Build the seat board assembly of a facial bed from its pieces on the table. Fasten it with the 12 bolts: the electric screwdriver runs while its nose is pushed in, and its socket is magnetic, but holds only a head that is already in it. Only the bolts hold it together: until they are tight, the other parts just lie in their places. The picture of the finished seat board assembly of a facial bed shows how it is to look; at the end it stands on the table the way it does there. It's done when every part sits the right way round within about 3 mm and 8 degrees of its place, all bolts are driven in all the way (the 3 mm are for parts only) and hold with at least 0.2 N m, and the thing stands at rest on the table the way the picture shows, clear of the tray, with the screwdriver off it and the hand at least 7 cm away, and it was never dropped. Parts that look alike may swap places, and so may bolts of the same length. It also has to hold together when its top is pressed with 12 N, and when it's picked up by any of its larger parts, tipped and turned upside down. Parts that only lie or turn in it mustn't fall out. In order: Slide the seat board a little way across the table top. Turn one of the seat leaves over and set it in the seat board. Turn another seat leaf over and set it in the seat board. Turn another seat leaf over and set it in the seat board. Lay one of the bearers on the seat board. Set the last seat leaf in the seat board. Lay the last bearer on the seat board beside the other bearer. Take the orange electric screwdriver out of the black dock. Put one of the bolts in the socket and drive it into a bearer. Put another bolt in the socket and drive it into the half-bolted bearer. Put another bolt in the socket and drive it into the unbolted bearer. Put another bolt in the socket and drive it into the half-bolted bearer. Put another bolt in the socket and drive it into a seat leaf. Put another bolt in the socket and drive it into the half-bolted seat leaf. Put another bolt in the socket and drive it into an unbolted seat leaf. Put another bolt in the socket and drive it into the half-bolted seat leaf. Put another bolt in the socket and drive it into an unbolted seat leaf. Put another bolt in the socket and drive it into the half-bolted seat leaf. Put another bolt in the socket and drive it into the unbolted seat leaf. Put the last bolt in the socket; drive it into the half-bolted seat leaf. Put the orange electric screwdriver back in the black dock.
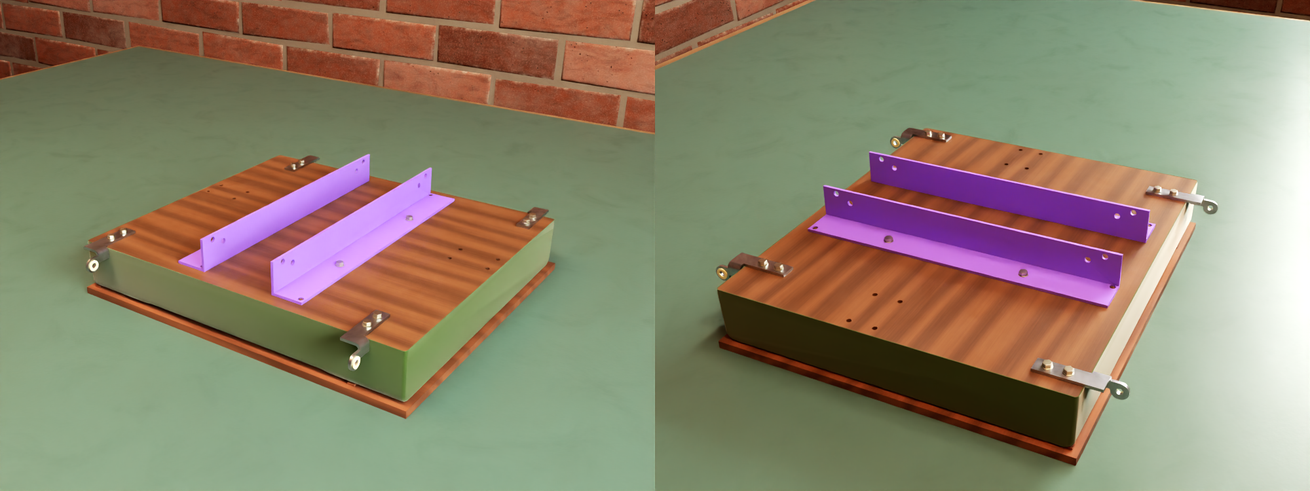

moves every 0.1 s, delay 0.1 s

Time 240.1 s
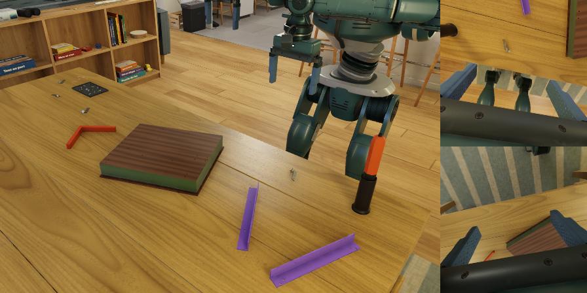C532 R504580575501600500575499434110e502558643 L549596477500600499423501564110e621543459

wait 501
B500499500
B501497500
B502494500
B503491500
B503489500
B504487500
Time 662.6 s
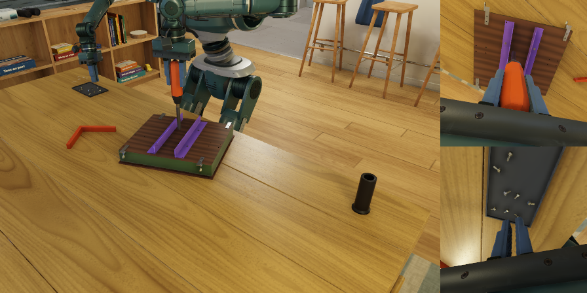C532 R364655637507598482521516596008e379569711 L468603503500600498406501533030e542548516

R500500511504467507500 L469480533500517500500e472486502
R500501511505466506500 L470482535500517501500
R501500511506466506500 L471484537500517501500
R501500510505468505500 L473487538500517500500
R501500508505473503500 L475490540501518500500e471489506
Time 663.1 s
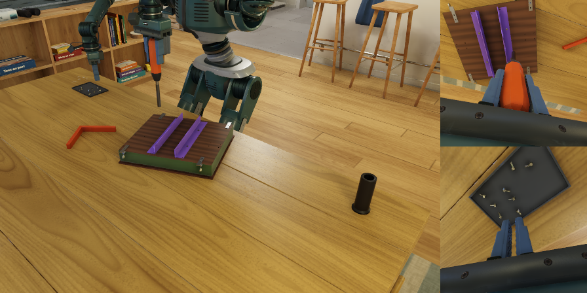C532 R364655643502600494457506590008e380569712 L451592521499600498421501561030e526541517

R501500506504481502500 L476491541501517500500
R501500503502489501500 L477492542500517500500
R501500502501495500500 L480494544500517500500
L483496546500516500500
L484497546500516501500
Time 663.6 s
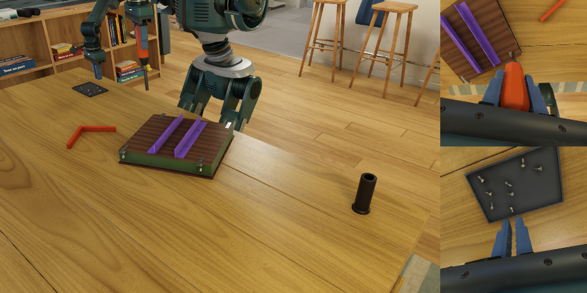C532 R364655646499600500431499572008e380569712 L439588544499600499446501584030e510537521

L485498546500516501500e472493513
L487499545500515500500
L490500545500515500500
L491503544501514500500
L493504538501511500500
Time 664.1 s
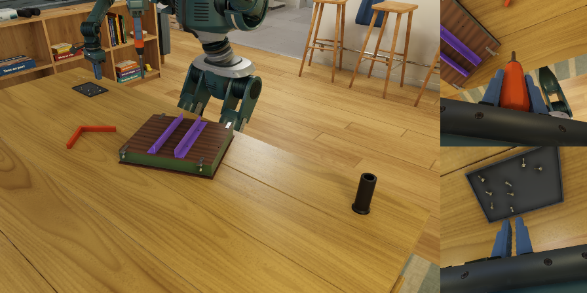C532 R364655646499600500431500572008e379569711 L431588569498600498473501596030e494534529

L496503528500508500500e485497512
L498501516500505500500
L500499506
hold
hold
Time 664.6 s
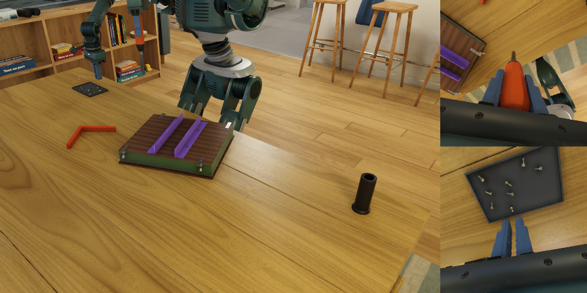C532 R364655646499600500431500572008e379569712 L429589582499600499486501599030e487533534

hold
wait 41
R499503499
R498508498500499500500
R497513496
R496517495500498500500
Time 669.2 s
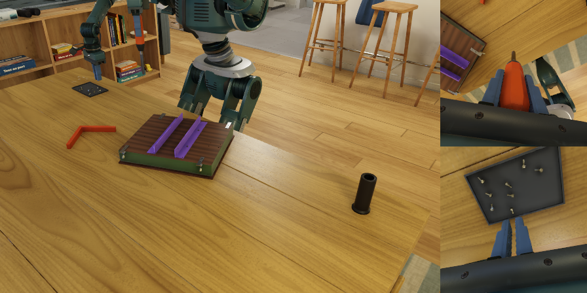C532 R364656645499600500430500572008e379570711 L429589582498600499486501599030e487533534

R496517497
R498514498500499501500
R499510499
R499507499e498500497
R499504500
